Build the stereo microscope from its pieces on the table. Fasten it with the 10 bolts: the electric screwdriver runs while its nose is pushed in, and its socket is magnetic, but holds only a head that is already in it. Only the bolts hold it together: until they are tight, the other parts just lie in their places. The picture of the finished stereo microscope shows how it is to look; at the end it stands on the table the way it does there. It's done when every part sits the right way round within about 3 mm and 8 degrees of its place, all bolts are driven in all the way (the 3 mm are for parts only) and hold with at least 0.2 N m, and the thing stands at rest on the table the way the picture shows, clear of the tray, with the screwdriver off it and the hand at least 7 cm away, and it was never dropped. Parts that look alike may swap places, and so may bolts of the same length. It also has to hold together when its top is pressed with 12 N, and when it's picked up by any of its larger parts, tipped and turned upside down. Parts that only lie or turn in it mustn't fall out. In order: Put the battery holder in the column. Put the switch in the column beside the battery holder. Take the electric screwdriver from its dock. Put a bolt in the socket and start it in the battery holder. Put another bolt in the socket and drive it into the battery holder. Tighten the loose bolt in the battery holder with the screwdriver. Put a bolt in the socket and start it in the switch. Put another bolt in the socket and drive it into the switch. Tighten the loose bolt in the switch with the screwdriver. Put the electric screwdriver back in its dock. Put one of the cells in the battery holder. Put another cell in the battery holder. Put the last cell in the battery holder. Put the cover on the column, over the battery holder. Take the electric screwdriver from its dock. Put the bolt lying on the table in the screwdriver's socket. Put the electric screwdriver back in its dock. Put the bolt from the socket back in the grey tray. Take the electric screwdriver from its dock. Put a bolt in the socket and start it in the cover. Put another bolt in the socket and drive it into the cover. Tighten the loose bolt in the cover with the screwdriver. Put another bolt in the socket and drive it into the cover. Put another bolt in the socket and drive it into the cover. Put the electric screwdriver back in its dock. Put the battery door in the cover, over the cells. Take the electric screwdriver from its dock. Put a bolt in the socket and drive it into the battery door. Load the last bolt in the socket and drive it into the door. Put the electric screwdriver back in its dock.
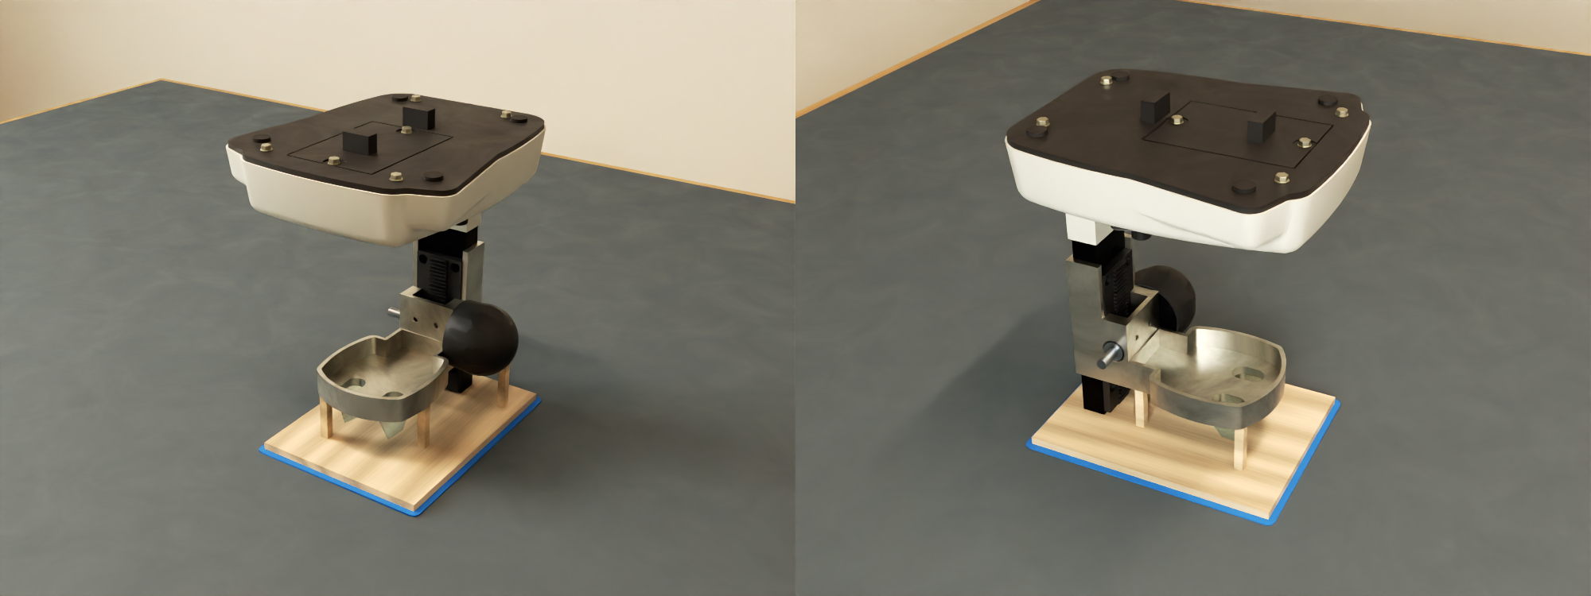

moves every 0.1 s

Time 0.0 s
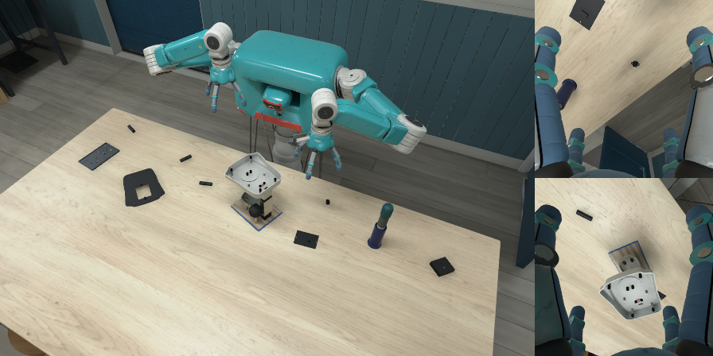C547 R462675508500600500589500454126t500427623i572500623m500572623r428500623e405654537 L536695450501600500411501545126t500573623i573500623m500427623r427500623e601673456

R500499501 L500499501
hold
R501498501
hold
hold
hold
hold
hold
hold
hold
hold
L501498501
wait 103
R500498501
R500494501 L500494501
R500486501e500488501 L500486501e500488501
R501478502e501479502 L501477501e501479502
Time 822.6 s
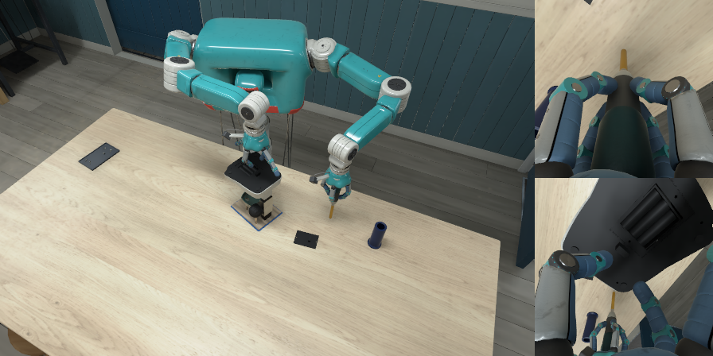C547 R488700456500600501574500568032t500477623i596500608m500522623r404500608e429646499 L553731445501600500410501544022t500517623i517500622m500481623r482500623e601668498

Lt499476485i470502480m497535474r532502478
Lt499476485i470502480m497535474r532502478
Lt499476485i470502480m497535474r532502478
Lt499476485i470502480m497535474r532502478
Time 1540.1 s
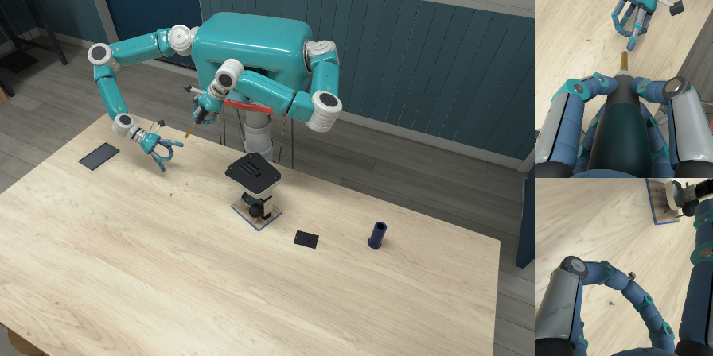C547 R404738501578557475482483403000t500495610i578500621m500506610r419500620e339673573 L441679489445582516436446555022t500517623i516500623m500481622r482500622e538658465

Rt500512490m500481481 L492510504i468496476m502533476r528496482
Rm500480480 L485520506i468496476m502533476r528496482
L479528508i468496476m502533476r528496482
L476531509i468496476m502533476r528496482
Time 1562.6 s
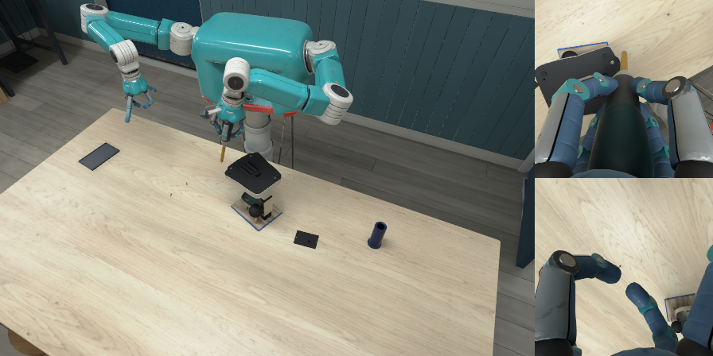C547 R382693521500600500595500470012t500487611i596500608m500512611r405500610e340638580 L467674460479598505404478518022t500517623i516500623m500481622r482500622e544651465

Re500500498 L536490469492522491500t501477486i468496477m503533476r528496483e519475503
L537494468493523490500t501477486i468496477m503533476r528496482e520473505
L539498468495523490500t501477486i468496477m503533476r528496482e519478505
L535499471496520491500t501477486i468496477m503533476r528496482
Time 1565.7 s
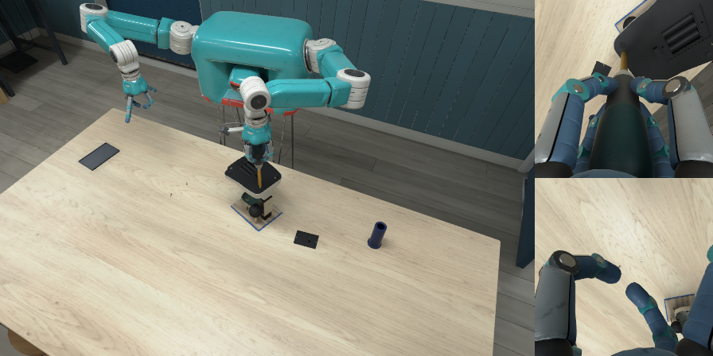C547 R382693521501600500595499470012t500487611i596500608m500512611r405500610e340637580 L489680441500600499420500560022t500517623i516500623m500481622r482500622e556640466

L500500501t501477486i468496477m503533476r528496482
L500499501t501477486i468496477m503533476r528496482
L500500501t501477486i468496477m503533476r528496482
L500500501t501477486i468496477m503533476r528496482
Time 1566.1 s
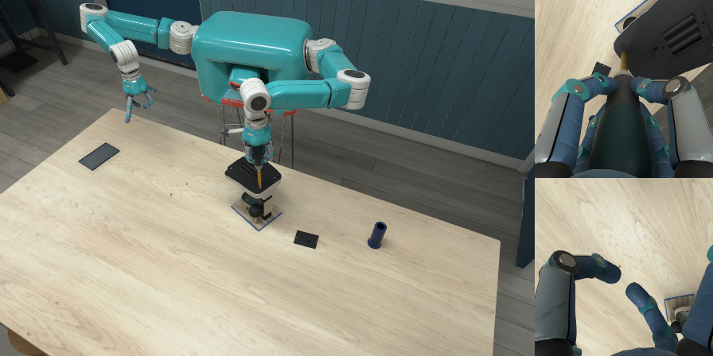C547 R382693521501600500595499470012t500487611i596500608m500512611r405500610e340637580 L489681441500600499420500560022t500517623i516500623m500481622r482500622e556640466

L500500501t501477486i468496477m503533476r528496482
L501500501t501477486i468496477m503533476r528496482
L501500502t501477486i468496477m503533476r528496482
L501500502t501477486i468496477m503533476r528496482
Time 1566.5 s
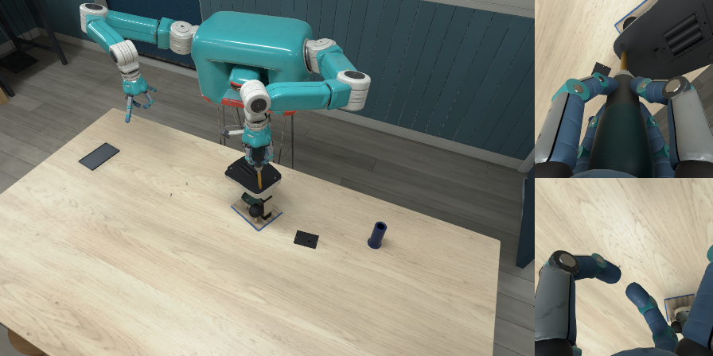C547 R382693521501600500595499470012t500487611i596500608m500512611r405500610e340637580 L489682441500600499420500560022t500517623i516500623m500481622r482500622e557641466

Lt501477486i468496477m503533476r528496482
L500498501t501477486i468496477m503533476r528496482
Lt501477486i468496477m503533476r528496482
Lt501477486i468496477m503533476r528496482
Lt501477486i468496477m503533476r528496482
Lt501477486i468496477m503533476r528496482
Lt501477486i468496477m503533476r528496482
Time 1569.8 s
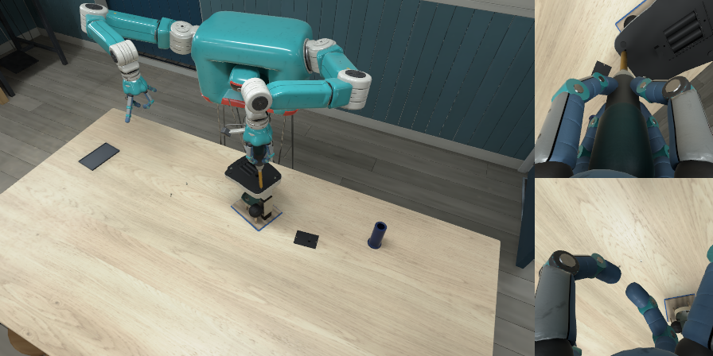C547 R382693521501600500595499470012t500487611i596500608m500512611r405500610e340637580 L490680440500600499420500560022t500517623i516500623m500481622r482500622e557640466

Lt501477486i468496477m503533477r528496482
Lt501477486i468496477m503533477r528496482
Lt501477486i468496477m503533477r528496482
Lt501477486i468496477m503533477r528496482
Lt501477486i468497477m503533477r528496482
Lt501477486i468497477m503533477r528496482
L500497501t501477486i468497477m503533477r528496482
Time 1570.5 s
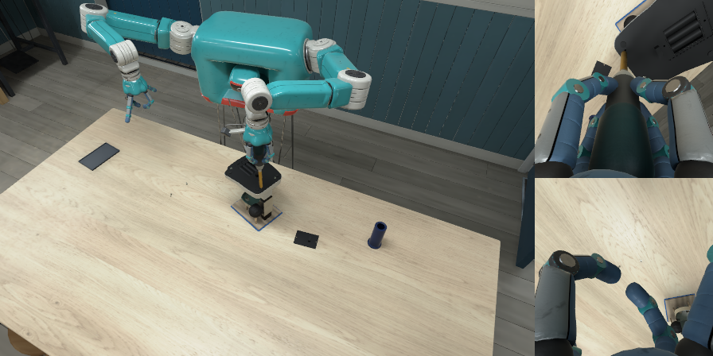C547 R382693521501600500595499470012t500487611i596500608m500512611r405500610e340637580 L490680440500600499420500560022t500517623i516500623m500481622r482500622e557640466

L499496501t501477486i468497477m503533477r528496482
L498495501t501477486i468497477m503533477r528496482
L498494502t501477486i468497477m503533477r528496482
Lt501477486i468497477m503533477r528496482
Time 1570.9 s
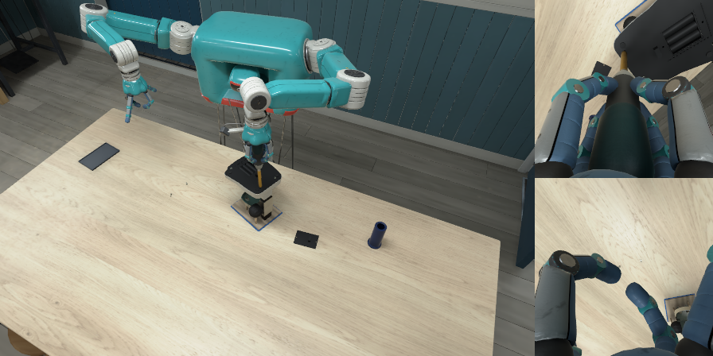C547 R382693521501600500595499470012t500487611i596500608m500512611r405500610e340637580 L489680441500600499420500560022t500517623i516500623m500481622r482500622e556640466

Lt501477486i468497477m503533477r528496482
Lt501477486i468497477m503533477r528496482
Lt501477486i468497477m503533477r528496482
Lt501477486i468497477m503533477r528496482
Lt501477486i468497477m503533477r528496482
L500498501t501477486i468497477m503533477r528496482
L500499501t501477486i468497477m503533477r528497482
L500500501t501477486i468497477m503533477r528497482
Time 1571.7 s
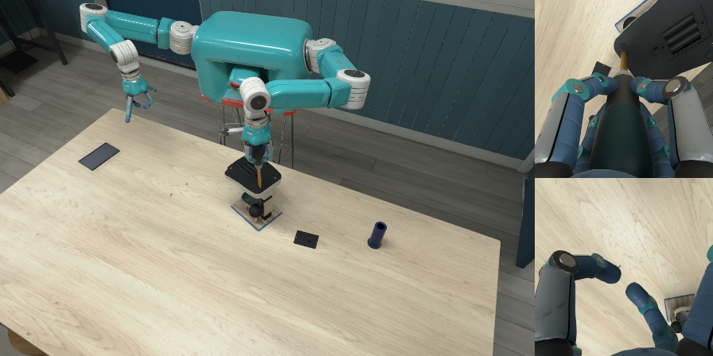C547 R382693521501600500595499470012t500487611i596500608m500512611r405500610e340637580 L489680441500600499420500560022t500517623i516500623m500481622r482500622e556640466

L500500501t501477486i468497477m503533477r528497482
L501500501t501477486i468497477m503533477r528497482
L500498501t501477486i468497477m503533477r528497482
Lt501477486i468497477m503533477r528497482
Lt501477486i468497477m503533477r528497482
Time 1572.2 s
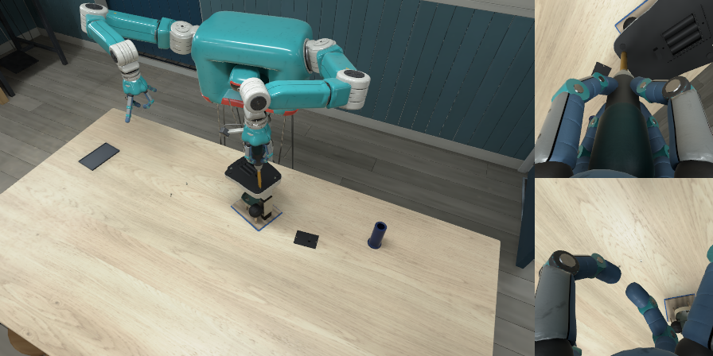C547 R382693521501600500595499470012t500487611i596500608m500512611r405500610e340637580 L489680441500600499420500560022t500517623i516500623m500481622r482500622e556640466

Lt501477486i468497477m503533477r528497482
L501498501t501477486i468497477m503533477r528497482
Lt501477486i468497477m503533477r528497482
Lt501477486i468497477m503533477r528497482
Lt501477486i468497477m503533477r528497482
Lt501477486i468497477m503533477r528497482
Lt501477486i468497477m503533477r528497482
Lt501477486i468497477m503533477r528497482
Lt501477486i468497477m503533477r528497482
L501496501t501477486i468497477m503533477r528497482
L501494501t501477486i468497477m503533477r528497482
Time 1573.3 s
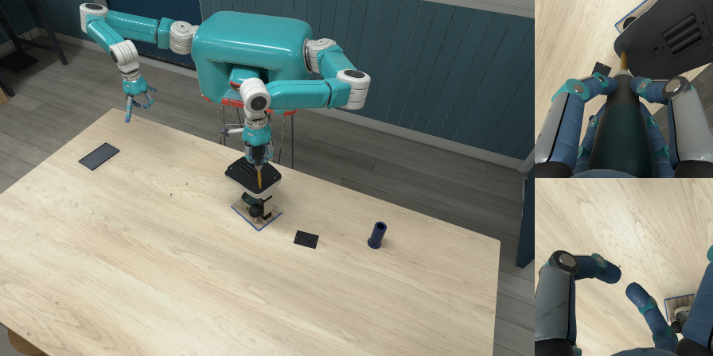C547 R382693521501600500595499470012t500487611i596500608m500512611r405500610e340637580 L489680441500600499420500560022t500517623i516500623m500481622r482500622e556640466

L501493501t501477486i468497477m503533477r528497482
Lt501477486i468497477m503533477r528497482
Lt501477486i468497477m503533477r528497482
Lt501477486i468497477m503533477r528497482
Lt501477486i468497477m503533477r528497482
L500498501t501477486i468497477m503533477r528497482
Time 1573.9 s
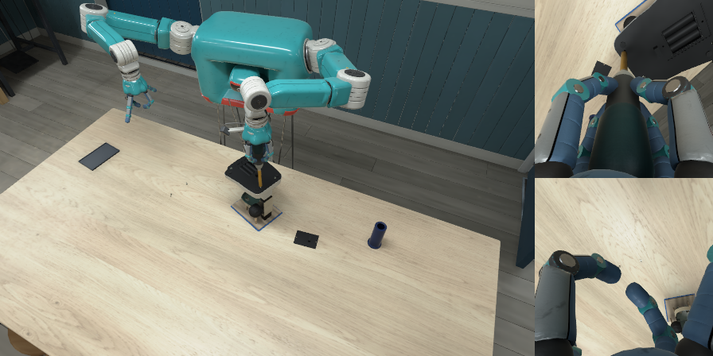C547 R382693521501600500595499470012t500487611i596500608m500512611r405500610e340637580 L490679440500600499420500560022t500517623i516500623m500481622r482500622e556640467

L500499501t501477486i468497477m503533477r528497482
L500500501t501477486i468497477m503533477r528497482
L500500502t501477486i468497477m503533477r528497482
L500500502t501477486i468497477m503533477r528497482
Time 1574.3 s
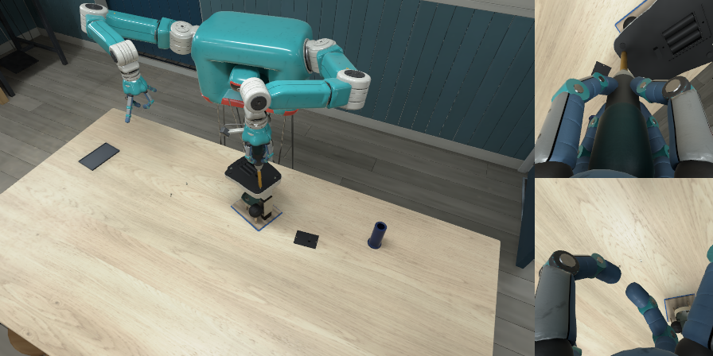C547 R382693521501600500595499470012t500487611i596500608m500512611r405500610e340637580 L489680441500600499420500560022t500517623i516500623m500481622r482500622e556640466

L501501502t501477486i468497477m503533477r528497482
L501501501t501477486i468497477m503533477r528497482
L501500501t501477486i468497477m503533477r528497482
L500499501t501477486i468497477m503533477r528497482
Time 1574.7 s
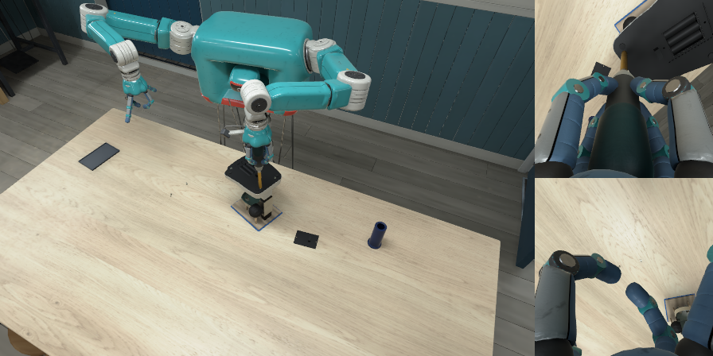C547 R382693521501600500595499470012t500487611i596500608m500512611r405500610e340637580 L490682441500600499420500560022t500517623i516500623m500481622r482500622e557641466

L500499501t501477486i468497477m503533477r528497482
L500499501t501477486i468497477m503533477r528497482
L500498501t501477485i468497477m503532477r528497482
Lt501477485i468497477m503532477r528497482
Lt501477486i468497477m503533477r528497482
Lt501477486i468497477m503533477r528497482
Lt501477486i468497477m503533477r528497482
L501498501t501477486i468497477m503532477r528497482
Lt501477485i468497477m503532477r528497482
Lt501477486i468497477m503533477r528497482
Lt501477486i468497477m503533477r528497482
L500499501t501477486i468497477m503533477r528497482
L500501501t501477486i468497477m503532477r528497482
L501502501t501477485i468497477m503532477r528497482
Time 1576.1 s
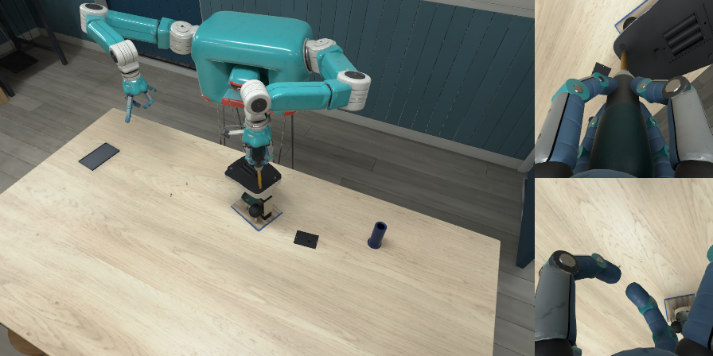C547 R382693521501600500595499470012t500487611i596500608m500512611r405500610e340637580 L489682441500600499420500560022t500517623i516500623m500481622r482500622e557641466

L501503501t501477485i468497477m503532477r528497482
L501503501t501477486i468497477m503532477r528497482
L500503501t501477486i468497477m503532477r528497482
L500503501t501477486i468497477m503532478r528497482
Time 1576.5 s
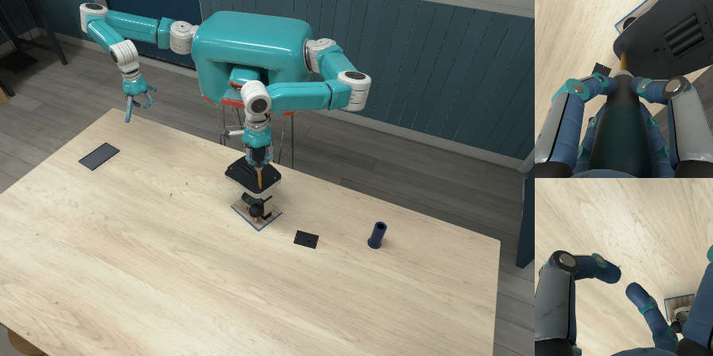C547 R382693521501600500595499470012t500487611i596500608m500512611r405500610e340637580 L489683441500600499420500560022t500517623i516500623m500481622r482500622e557642466

L501504501t501477486i468497477m503532478r528497482
Lt501477486i468497477m503532478r528497482
L501503500t501477486i468497477m503532478r528497482
L500504500t501477486i468497477m503532478r528497482
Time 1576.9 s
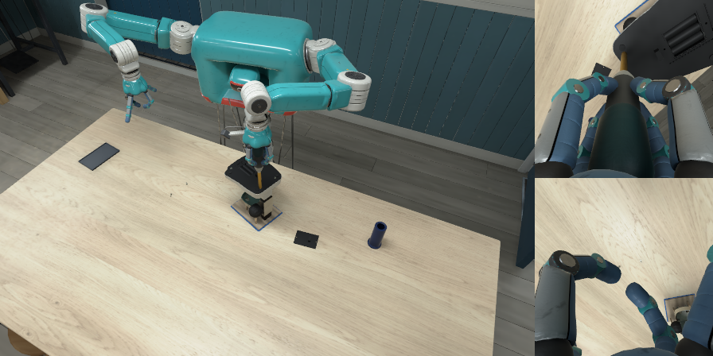C547 R382693521501600500595499470012t500487611i596500608m500512611r405500610e340637580 L490683441500600499420500560022t500517623i516500623m500481622r482500622e557642466

Lt501477486i468497477m503532478r528497482
Lt501477485i468497477m503532477r528497482
L501504501t501477485i468497477m503532477r528497482
Lt501477486i468497477m503532478r528497482
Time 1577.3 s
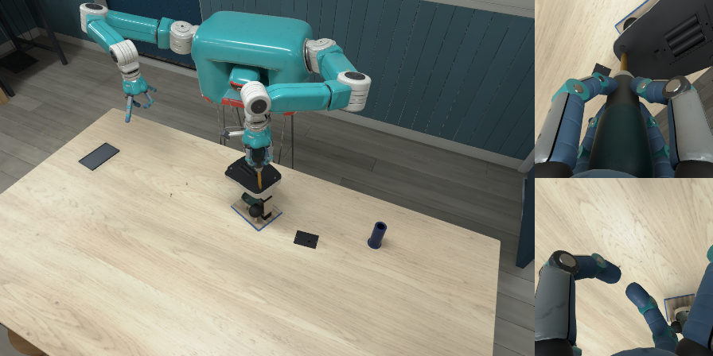C547 R382693521501600500595499470012t500487611i596500608m500512611r405500610e340637580 L489683441500600499420500560022t500517623i516500623m500481622r482500622e557642466

Lt501477486i468497477m503532478r528497482
L501504500t501477486i468497477m503532478r528497482
Lt501477486i468497477m503532478r528497482
Lt501477486i468497477m503532478r528497482
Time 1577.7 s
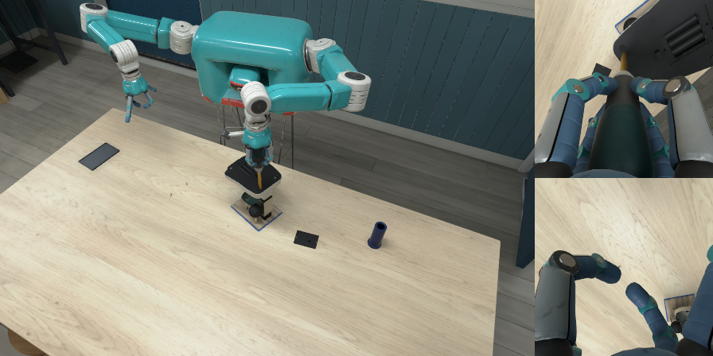C547 R382693521501600500595499470012t500487611i596500608m500512611r405500610e340637580 L489683441500600499420500560022t500517623i516500623m500481622r482500622e557642466

L501504501t501477486i468497477m503532478r528497482
Lt501477486i468497477m503532478r528497482
L501505500t501477486i468497477m503532478r528497482
Lt501477486i468497477m503532478r528497482
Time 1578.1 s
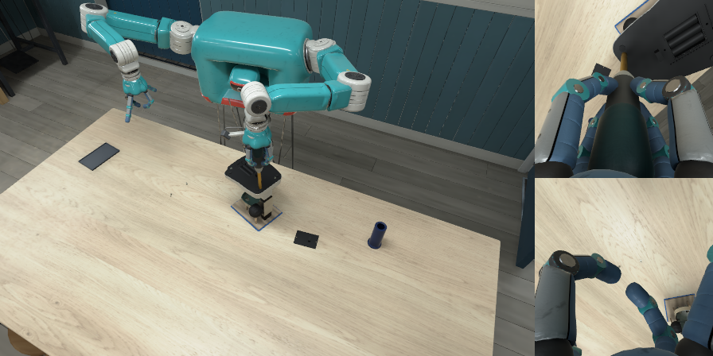C547 R382693521501600500595499470012t500487611i596500608m500512611r405500610e340637580 L489684441500600499420500560022t500517623i516500623m500481622r482500622e557642466

Lt501477486i468497477m503532478r528497482
L501504501t501477486i468497477m503532478r528497482
Lt501477486i468497477m503532478r528497483
Lt501477486i468497477m503532478r528497483
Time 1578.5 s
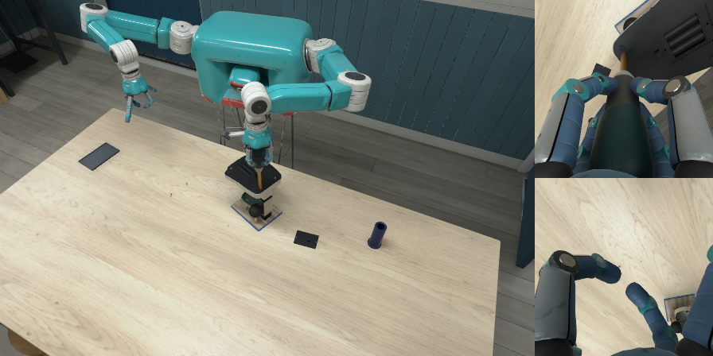C547 R382693521501600500595499470012t500487611i596500608m500512611r405500610e340637580 L490684441500600499420500560022t500517623i516500623m500481622r482500622e557642466

L501505500t501477486i468497477m503532478r528497482
Lt501477486i468497477m503532478r528497482
Lt501477486i468497477m503532478r528497483
Lt501477486i468497477m503532478r528497483
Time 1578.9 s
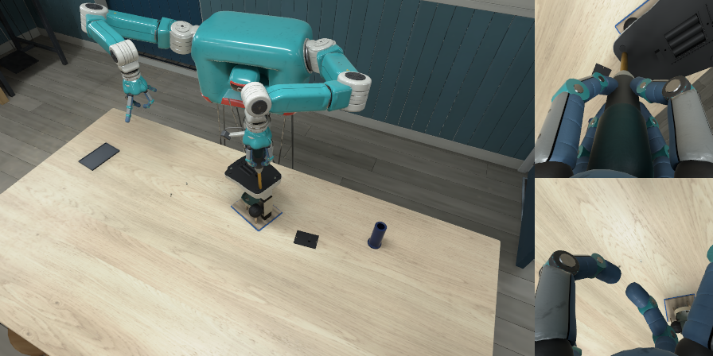C547 R382693521501600500595499470012t500487611i596500608m500512611r405500610e340637580 L490684441500600499420500560022t500517623i516500623m500481622r482500622e557642466

Lt501477486i468497477m503532478r528497483
Lt501477486i468497477m503532478r528497483
Lt501477486i468497477m503532478r528497483
L500505501t501477485i468497476m503532477r528497482
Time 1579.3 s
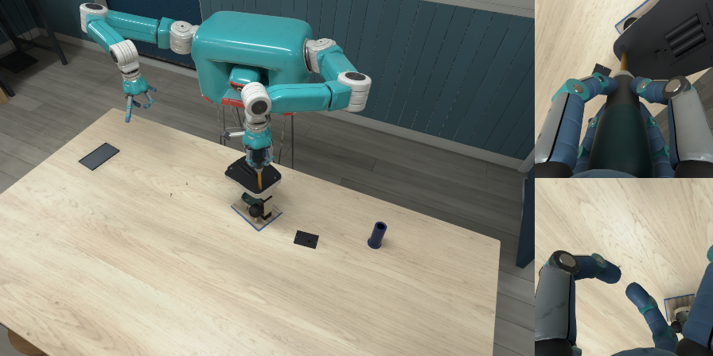C547 R382693521501600500595499470012t500487611i596500608m500512611r405500610e340637580 L490684441500600499420500560022t500517623i516500623m500481622r482500622e557642466

Lt501477485i468497476m503532477r528497482
Lt501477485i468497477m503532478r528497482
Lt501477486i468497478m503532478r528497482
Lt501477486i468497478m503532478r528497482
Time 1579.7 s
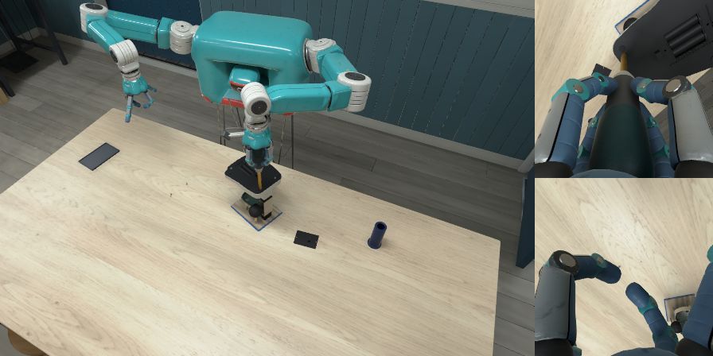C547 R382693521501600500595499470012t500487611i596500608m500512611r405500610e340637580 L489684441500600499420500560022t500517622i516500623m500481622r482500622e557642466

Lt501477486i468497477m503532478r528497482
Lt501477485i468497477m503532478r528497482
Lt501476485i469497478m503532478r528497482
R500499500 Lt501477486i468497477m503532478r528497482
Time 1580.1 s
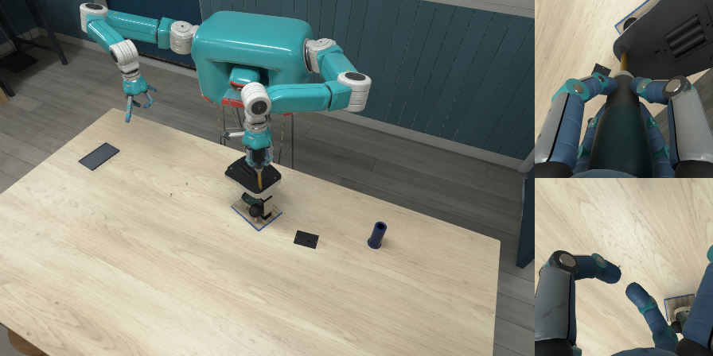C547 R382693521501600500595499470012t500487611i596500608m500512611r405500610e340637580 L489684441500600499420500560022t500517622i516500623m500481622r482500622e557642466

L501505500t501477486i468497477m503532478r528497482
Lt501477486i468497477m503532478r528497483
Lt501477485i468497477m503532478r528497482
Lt501477486i468497477m503532478r528497483
Lt501477486i468497477m503532478r528497482
Lt501477486i468497477m503532478r528497482
Lt501477486i468497477m503532478r528497483
Lt501477486i468497477m503532478r528497483
Lt501477486i468497477m503532478r528497483
Lt501477486i468497477m503532478r528497482
Lt501477486i468497477m503532478r528497482e499519497
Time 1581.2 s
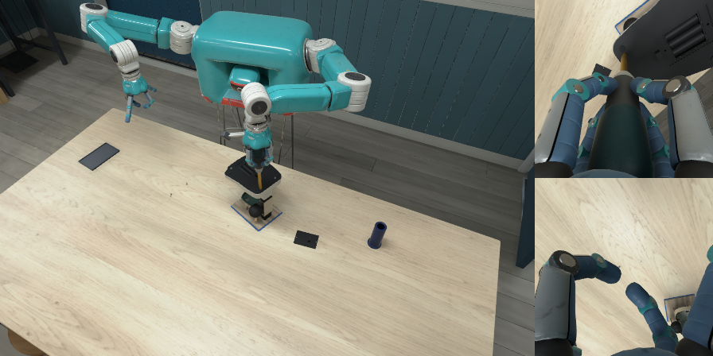C547 R382693521501600500595499470012t500487611i596500608m500512611r405500610e340637580 L489684441500600499420500560022t500517623i516500623m500481622r482500622e557642466

Lt501477486i468497477m503532478r528497483
Lt501477485i468497477m503532478r528497482
Lt501477485i468497476m503532478r528497482
Lt501477485i468497476m503532478r528497482
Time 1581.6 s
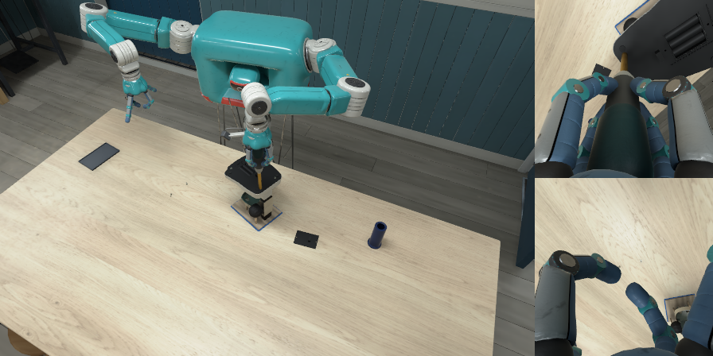C547 R382693521501600500595499470012t500487611i596500608m500512611r405500610e340637580 L489684441499600499420500560022t500517622i516500623m500481622r482500622e557646465

Lt501477486i468497477m503532478r528497482
Lt501477486i468497477m503532478r528497482
Lt501477486i468497477m503532478r528497482
Lt501477486i468497477m504532478r528497483
Lt501477486i468497477m504532478r528497483
Lt501477486i468497477m504532478r528497483
Lt501477486i468497477m504532478r528497482
Lt501477486i468497477m504532478r528497482
Lt501477486i468497477m504532478r528497482
Lt501477486i468497477m504532478r528497483
Lt501477486i468497477m504532478r528497483
Lt501477486i468497477m504532478r528497483
Lt501477486i468497477m504532478r528497482
Lt501477486i468497477m504532478r528497482
Lt501477486i468497477m504532478r528497483
Lt501477486i468497477m504532478r528497483
Lt501477486i468497477m504532478r528497483
Lt501477486i468497477m504532478r528497482
Lt501477486i468497477m504532478r528497482
Lt501477486i468497477m504532478r528497483
L500504501t501477486i468497477m504532478r528497483
L500502500t501477486i468497477m504532479r528497483
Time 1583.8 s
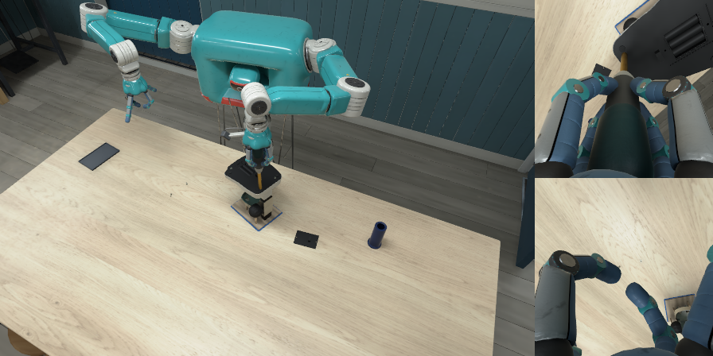C547 R382693521501600500595499470012t500487611i596500608m500512611r405500610e340637580 L489684441500600499420500560022t500517622i516500623m500481622r482500622e557646465

L502496500i468497476m504532478r528497482
L504488500t501477486i467497476m504532478r528497482
L512481498t501477486i467497476m504532478r528497482e510483504
L523473496t501477486i467497476m504532478r528497482
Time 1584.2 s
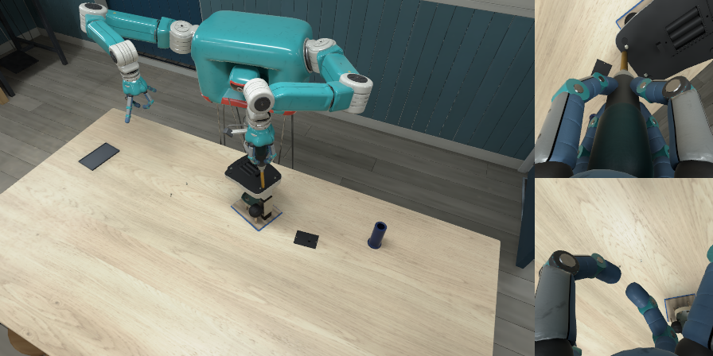C547 R382693521501600500595499470012t500487611i596500608m500512611r405500610e340637580 L492680440500600500420500560022t500517623i516500623m500481622r482500622e558643466

L535476494t501477486i467497476m504533477r528497482
L545485491t501477486i467497476m504533477r528497482
L550496489t501477485i467497475m504533477r528497482
L550504489t501477485i467497475m504532477r528497482
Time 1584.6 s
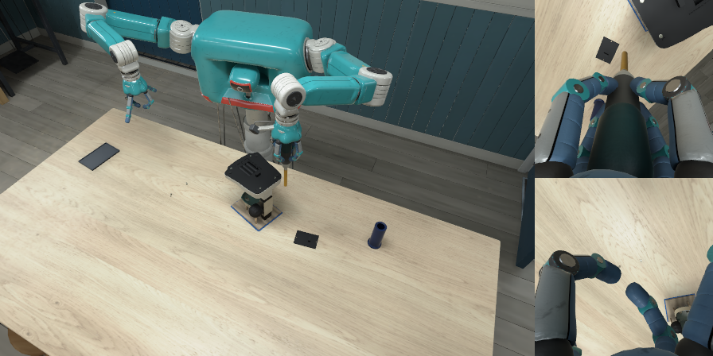C547 R382693521501600500595499470012t500487611i596500608m500512611r405500610e340636580 L512675436500600499420500560022t500517623i516500623m500481622r482500622e572640470

L550509490t501477486i467497476m504532478r528497483
L550510489t501477486i467497476m504532478r528497483
L550511488t501477486i467497476m504533477r528497482
L550512489t501477486i467497476m504533477r528497482
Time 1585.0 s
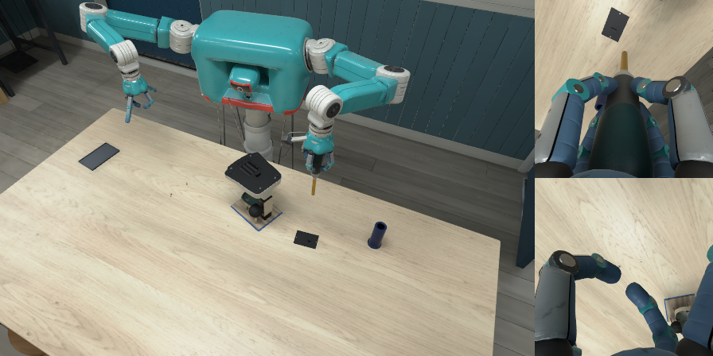C547 R382693521501600500595499470012t500487611i596500608m500512611r405500610e340636580 L534681431500600500420500560022t500517623i516500623m500481622r482500622e587643476

L548512491t501477486i467497476m504533477r528497482
L547511492t501477486i467497476m504532478r528497482
L547510492t501477486i467497476m504532478r528497482
L549510491t501477486i467497476m504533477r528497482
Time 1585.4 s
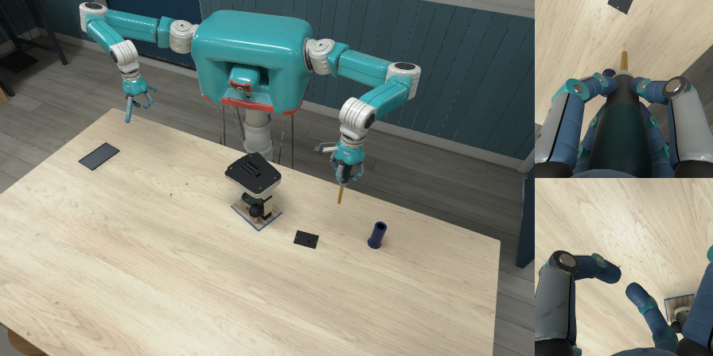C547 R382693521501600500595499470012t500487611i596500608m500512611r405500610e340636580 L555687427500600500420500560022t500517623i516500623m500481622r482500622e598645483

L549511490t501477486i467497476m504533477r528497482
L548514489t501477486i467497476m504533477r528497482
L548515490t501477486i467497476m504532478r528497482
L548513490t501477486i467497476m504532478r528497482
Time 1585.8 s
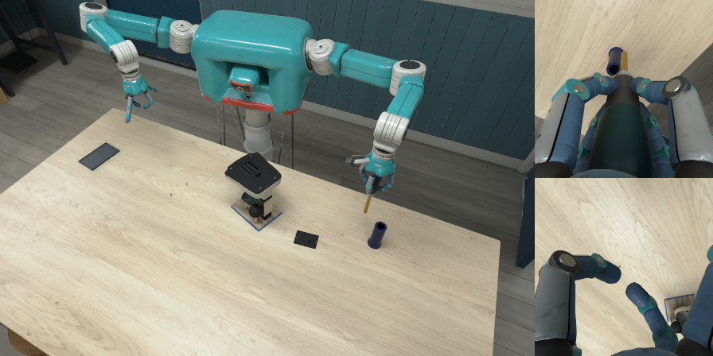C547 R382693521501600500595499470012t500487611i596500608m500512611r405500610e340636580 L573693422500600500420500560022t500517623i516500623m500481622r482500622e604647488

L543513492t501477486i467497476m504533477r528497482
L534515494t501477486i467497476m504533477r528497482
L522514496t501477486i467497476m504533477r528497482
L511510499t501477486i467497476m504532478r528497482
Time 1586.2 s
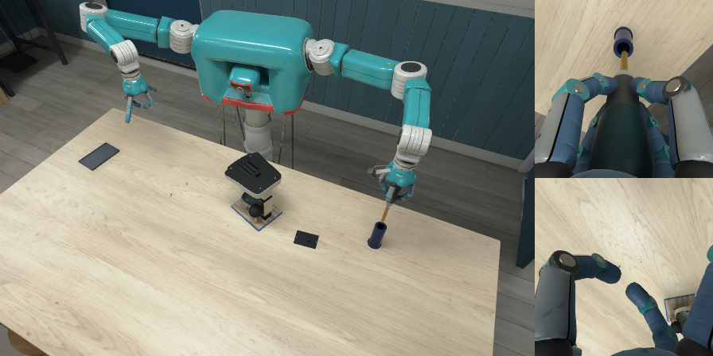C547 R382693521501600500595499470012t500487611i596500608m500512611r405500610e340636580 L589701419500600500420500560022t500517623i516500623m500481622r482500622e606649490

L503505501t501477486i467497476m504532478r528497482
Lt501477486i467497476m504533477r528497482
L500498501t501477486i467497476m504533477r528497482
Lt501477486i467497476m504533477r528497482
Lt501477486i467497476m504532478r528497482
Lt501477486i467497476m504532478r528497482
Lt501477486i467497476m504533477r528497482
Lt501477486i467497476m504533477r528497482
Lt501477486i467497476m504533477r528497482
Lt501477486i467497476m504532478r528497482
Lt501477486i467497476m504532478r528497482
Lt501477486i467497476m504533477r528497482
